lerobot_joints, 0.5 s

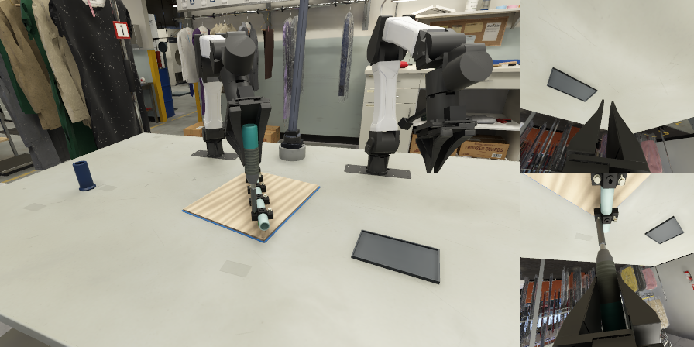R joints 40 28 67 38 90 0, 477 44 173, 56 46 -69, -63 77 0, 31. L joints -22 -14 116 53 88 -4, 313 402 127, 40 13 -91, -31 95 0, 12. Camera 971 268 381, -84 -35 -41, -37 93 -4
{"right_j1.pos": 39.6, "right_j2.pos": 28.1, "right_j3.pos": 67.5, "right_j4.pos": 38.2, "right_j5.pos": 90.3, "right_j6.pos": 0.0, "right_grip.pos": 41, "left_j1.pos": -22.4, "left_j2.pos": -13.7, "left_j3.pos": 116.1, "left_j4.pos": 52.7, "left_j5.pos": 88.3, "left_j6.pos": -3.8, "left_grip.pos": 16}

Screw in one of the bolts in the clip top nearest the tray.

{"right_j1.pos": 39.6, "right_j2.pos": 28.1, "right_j3.pos": 67.4, "right_j4.pos": 38.3, "right_j5.pos": 90.3, "right_j6.pos": 0.0, "right_grip.pos": 28, "left_j1.pos": -22.4, "left_j2.pos": -13.7, "left_j3.pos": 116.1, "left_j4.pos": 52.7, "left_j5.pos": 88.3, "left_j6.pos": -3.8, "left_grip.pos": 17}
